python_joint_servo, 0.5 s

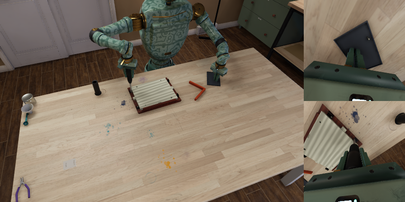R joints 109 75 -87 110 -127 118 25, 467 -398 165, 1 -1 -100, -51 -86 0, 33. L joints 58 30 -40 93 105 -142 -156, 551 227 16, 0 0 -100, -94 -35 0, 6. Torso joints 212. Base. Camera 1466 -570 1030, -64 20 -74, 32 95 -1
right.servo_j([1.897, 1.317, -1.522, 1.919, -2.215, 2.068, 0.439])
right.gripper.move(0.033)
left.servo_j([1.015, 0.517, -0.690, 1.619, 1.837, -2.480, -2.725])
left.gripper.move(0.006)
torso.move(0.212)
base.move(0.000, 0.000, 0.000)

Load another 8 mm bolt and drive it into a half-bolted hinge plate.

right.servo_j([1.886, 1.316, -1.524, 1.916, -2.212, 2.055, 0.444])
right.gripper.move(0.000)
left.servo_j([1.015, 0.523, -0.698, 1.634, 1.847, -2.481, -2.709])
left.gripper.move(0.021)
